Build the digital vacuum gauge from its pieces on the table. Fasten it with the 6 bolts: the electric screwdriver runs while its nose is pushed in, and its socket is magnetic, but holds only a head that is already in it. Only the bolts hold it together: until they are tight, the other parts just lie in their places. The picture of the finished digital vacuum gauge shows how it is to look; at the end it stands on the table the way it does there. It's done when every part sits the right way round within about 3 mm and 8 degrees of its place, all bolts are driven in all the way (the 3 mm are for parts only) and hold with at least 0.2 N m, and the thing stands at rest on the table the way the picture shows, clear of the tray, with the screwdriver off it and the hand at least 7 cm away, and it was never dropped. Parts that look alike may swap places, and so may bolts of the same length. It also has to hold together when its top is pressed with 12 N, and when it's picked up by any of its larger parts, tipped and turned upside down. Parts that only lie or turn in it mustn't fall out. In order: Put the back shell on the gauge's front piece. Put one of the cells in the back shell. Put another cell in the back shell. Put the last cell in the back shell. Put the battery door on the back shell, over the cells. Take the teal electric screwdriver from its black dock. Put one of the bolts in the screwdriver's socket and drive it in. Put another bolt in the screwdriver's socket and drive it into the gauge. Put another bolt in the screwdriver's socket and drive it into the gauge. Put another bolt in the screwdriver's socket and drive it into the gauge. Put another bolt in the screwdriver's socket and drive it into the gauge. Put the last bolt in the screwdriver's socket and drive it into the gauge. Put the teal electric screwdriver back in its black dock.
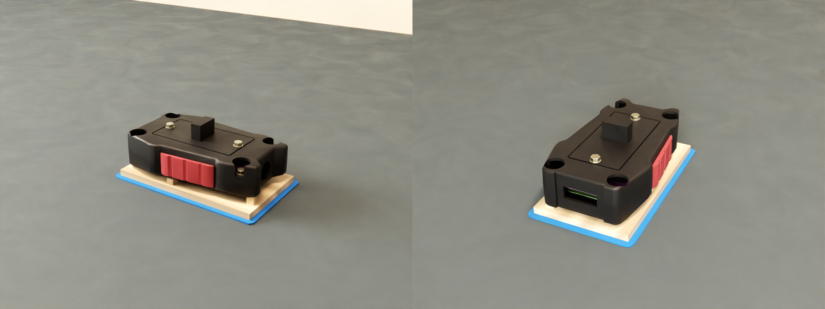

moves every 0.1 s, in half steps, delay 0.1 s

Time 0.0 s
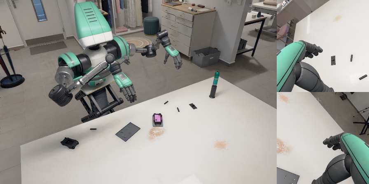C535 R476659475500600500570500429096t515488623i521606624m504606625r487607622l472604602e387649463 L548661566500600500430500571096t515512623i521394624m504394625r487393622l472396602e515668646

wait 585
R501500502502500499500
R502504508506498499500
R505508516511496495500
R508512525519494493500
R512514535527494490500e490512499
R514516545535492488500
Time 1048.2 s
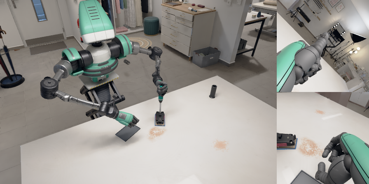C535 R482713477534586538588485454004t518533607i518561608m507543574r490540566l478539559e364650481 L519677505446499416416505554000t566405580i522465564m505466567r489472557l473464569e526673642

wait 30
L498500501
hold
L499502498
hold
L501502502
hold
L500500504
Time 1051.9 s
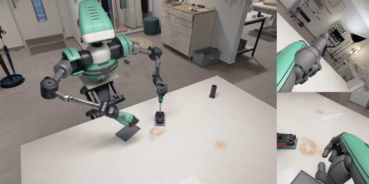C535 R482713477534586538588485454004t518533607i518561608m507543574r490540566l478539559e364650481 L519677505446499416416504554000t566405580i522465564m505466567r489472557l473464569e525673641

L499500503
L497500502
L497500499
L499500498
L502502499
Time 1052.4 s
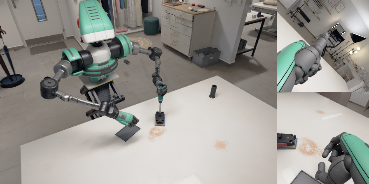C535 R482713477534586538588485454004t518533607i518561608m507543574r490540566l478539559e364650481 L519678505446499416416505554000t566405580i522465564m505466567r489472557l473464569e525674641

hold
L504500502
L502500503
L500502504
L498502504
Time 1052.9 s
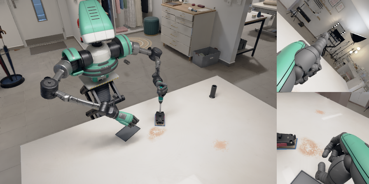C535 R482713477534586538588485454004t518533607i518561608m507543574r490540566l478539559e364650481 L519678505446499416416504554000t566405580i522465564m505466567r489472557l473464569e525674642

L497502502
hold
hold
L500500500
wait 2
L501500502
hold
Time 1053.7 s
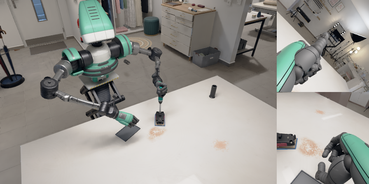C535 R482713477534586538588485454004t518533607i518561608m507543574r490540566l478539559e364650481 L519679505446499416416505554000t566405580i522465564m505466567r489472557l473464569e525674641

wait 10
L501502502
L501504502
L500506500
L500508500
hold
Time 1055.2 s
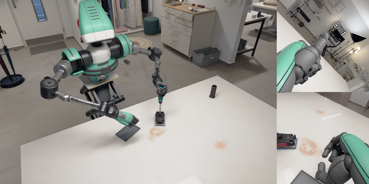C535 R481713477534586538588485454004t518533607i518561608m507543574r490540566l478539559e364650481 L519679505446499416416505554000t566405580i522465563m505466567r489472557l473464569e525675641

hold
L500508500
hold
Lm500498495
hold
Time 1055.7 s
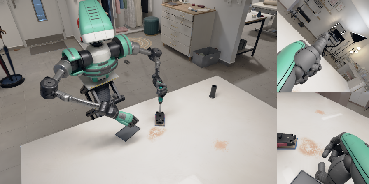C535 R481713477534586538588485454004t518533607i518561608m507543574r490540566l478539559e364650481 L519680505446500416416505554000t566405580i522465563m505466567r489472557l473464569e525675641

L501506502
L501508502
L500508500l500500498
hold
hold
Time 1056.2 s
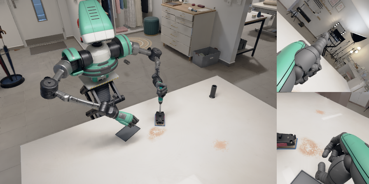C535 R481713477534586538588485454004t518533607i518561608m507543574r490540566l478539559e364650481 L519680505446500416416505554000t566406580i522465563m505466567r489472557l473464569e525675641

hold
hold
L500508500
hold
hold
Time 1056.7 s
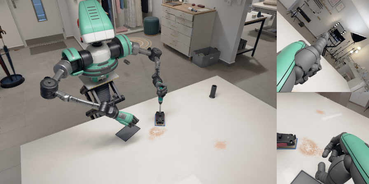C535 R481713477534586538588485454004t518533607i518561608m507543574r490540566l478539559e364650481 L519680505446500416416505554000t566406580i522465563m505466567r489472557l473464569e524675641

hold
hold
hold
hold
L500508500
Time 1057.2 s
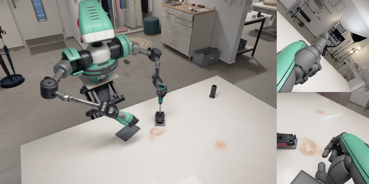C535 R481713477534586538588485454004t518533607i518561608m507543574r490540566l478539559e364650481 L519680505446500416416505554000t566406580i522465563m505466567r489472557l473464569e524675641

hold
hold
hold
hold
hold
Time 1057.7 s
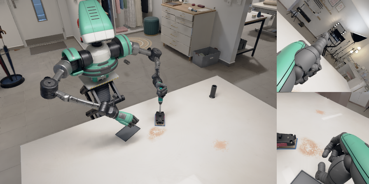C535 R481713477534586538588485454004t518533607i518561608m507543574r490540566l478539559e364650481 L519680505446500416416505554000t566406580i522465563m505466567r489472557l473464569e524676641

hold
L500508500
hold
hold
hold
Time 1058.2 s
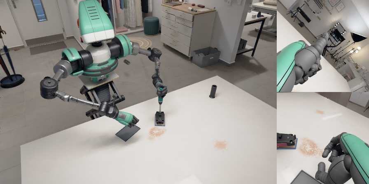C535 R481713477534586538588485454004t518533607i518561608m507543574r490540566l478539559e364650481 L519681505446500416416505553000t566406580i522465563m505466567r489472557l473464569e524676641

hold
L500508500
hold
hold
hold
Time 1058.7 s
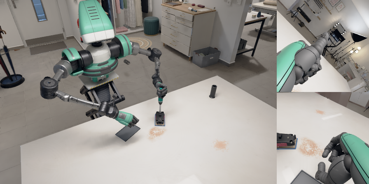C535 R481713477534586538588485454004t518533607i518561608m507543574r490540566l478539559e364650481 L519681505446500416416505553000t566406580i522465563m505466567r489472557l473464569e524676642

hold
hold
L500508500
hold
hold
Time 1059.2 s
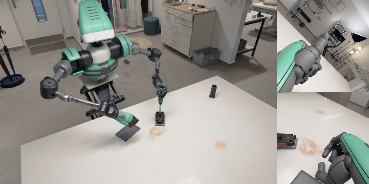C535 R481713477534586538588485454004t518533607i518561608m507543574r490540566l478539559e364650481 L519681505447500415415505553000t566406580i522465563m505466567r489472557l473464569e524676642

L500506500m500497495
hold
hold
hold
hold
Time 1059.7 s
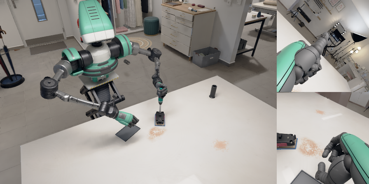C535 R481713477534586538588485454004t518533607i518561608m507543574r490540566l478539559e364650481 L519681505446500416416505553000t566406580i522465563m505466566r489472557l473464569e524676642

hold
hold
hold
hold
hold
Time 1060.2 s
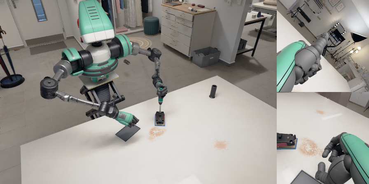C535 R481713477534586538588485454004t518533607i518561608m507543574r490540566l478539559e364650481 L519681505446500416416505553000t566406580i522465563m505466566r489472557l473464569e524676642

hold
hold
hold
hold
hold
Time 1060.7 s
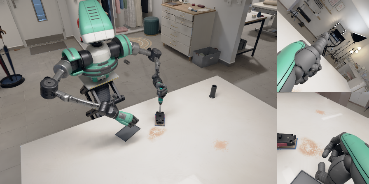C535 R481713477534586538588485454004t518533607i518561608m507543574r490540566l478539559e364650481 L519681505446500416416505553000t566406580i522465563m505466566r489472557l473464569e524676642

hold
hold
hold
hold
hold
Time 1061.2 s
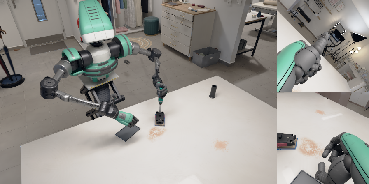C535 R481713477534586538588485454004t518533607i518561608m507543574r490540566l478539559e364650481 L519681505446500416416505553000t566406580i522465563m505466566r489472557l473464569e524676642

hold
hold
hold
hold
hold
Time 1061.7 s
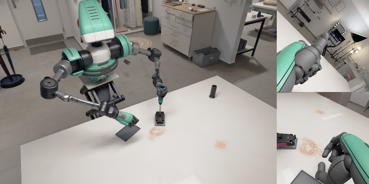C535 R481713477534586538588485454004t518533607i518561608m507543574r490540566l478539559e364650481 L519681505446500416416505553000t566406580i522465563m505466566r489472557l473464569e524676642

hold
hold
hold
hold
hold
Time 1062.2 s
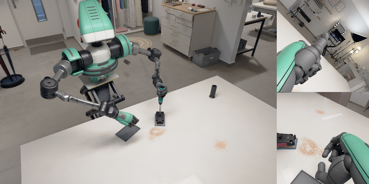C535 R481713477534586538588485454004t518533607i518561608m507543574r490540566l478539559e364650481 L519681505446500416416505553000t566406580i522465563m505466566r489472557l473464569e524676642

hold
hold
hold
hold
hold
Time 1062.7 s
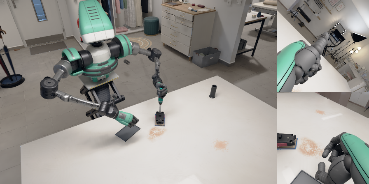C535 R481713477534586538588485454004t518533607i518561608m507543574r490540566l478539559e364650481 L519681505446500416416505553000t566406580i522465563m505466566r489472557l473464569e524676642

hold
hold
hold
hold
hold
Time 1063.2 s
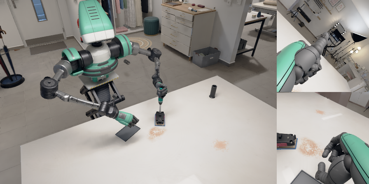C535 R481713477534586538588485454004t518533607i518561608m507543574r490540566l478539559e364650481 L519681505446500416416505553000t566406580i522465563m505466566r489472557l473464569e524676642

hold
hold
hold
hold
hold
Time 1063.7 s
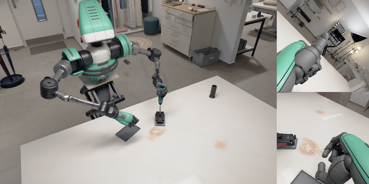C535 R481713477534586538588485454004t518533607i518561608m507543574r490540566l478539559e364650481 L519681505446500416416505553000t566406580i522465563m505466566r489472557l473464569e524676642

hold
hold
hold
hold
hold
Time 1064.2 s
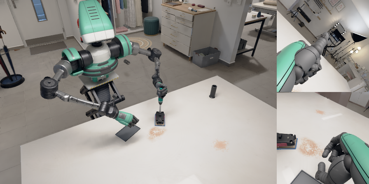C535 R481713477534586538588485454004t518533607i518561608m507543574r490540566l478539559e364650481 L519681505446500416416505553000t566406580i522465563m505466566r489472557l473464569e524676642

hold
hold
hold
L500506500
L498502501
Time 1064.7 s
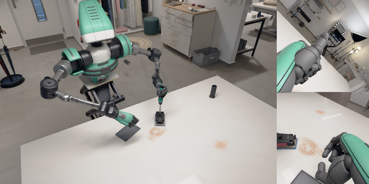C535 R481713477534586538588485454004t518533607i518561608m507543574r490540566l478539559e364650481 L519681505446500416416505553000t566406580i522465563m505466566r489472557l473464569e524676642

L498498501
L500496500
L500496500
L501496502
L501494502
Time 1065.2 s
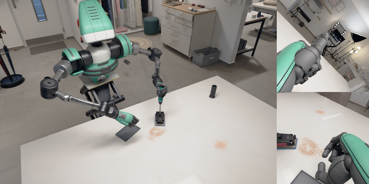C535 R482713477534586538588485454004t518533607i518561608m507543574r490540566l478539559e364650481 L519680505446499416416505554000t566406580i522465563m505466566r489472557l473464569e525675642

L501492502
L501490502
hold
hold
hold
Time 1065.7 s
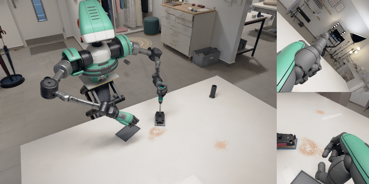C535 R482713477534586538588485454004t518533607i518561608m507543574r490540566l478539559e364649481 L519679505446499416416505554000t566406580i522465563m505466566r489472557l473464569e525675642

hold
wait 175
L498490501
L498480501
L505462504
L515444509502498499500
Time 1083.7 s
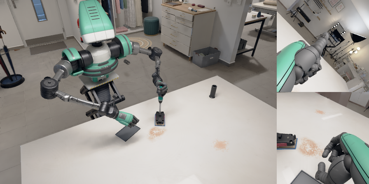C535 R482713477534586538588485454004t518533607i518561608m507543574r490540566l478539559e364650481 L519677505446499416416504554000t566406580i522465563m505466566r489472557l473464569e525673642

L538440519502492499500
L565452530502486499500
L588464540502482499500
L599466547499482498500
L599468547499482498500
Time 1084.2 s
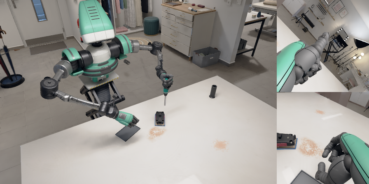C535 R482713477534586538588485454004t518533607i518561608m507543574r490540566l478539559e364650481 L531665511454499411411504546000t566406580i522465563m505466566r489472557l473464569e527662647

L598474545502482499500
L597478544502480499500
L600484544502480499500
L599488543500480500500
L598486541500482500500
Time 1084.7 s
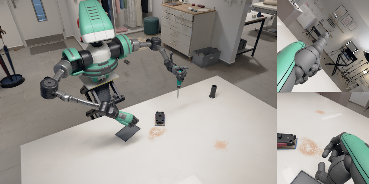C535 R482713477534586538588485454004t518533607i518561608m507543574r490540566l478539559e364650481 L560659523471499404404505529000t566406580i522465563m505466566r489472557l473464569e525654655

L595484540500482500500
L594484543502480499500
L597486546502480499500
L599492550500480500500
L598496548500480500500
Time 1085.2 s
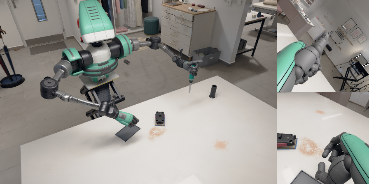C535 R482713477534586538588485454004t518533607i518561608m507543574r490540566l478539559e364650481 L585655534487499401401505513000t566406580i522465563m505466566r489472557l473464569e525654656

L595494547502480499500
L595490547502480499500
L593492548500480500500e504536479
L595498547500480500500e501562467
L597506551502480499500e501572455
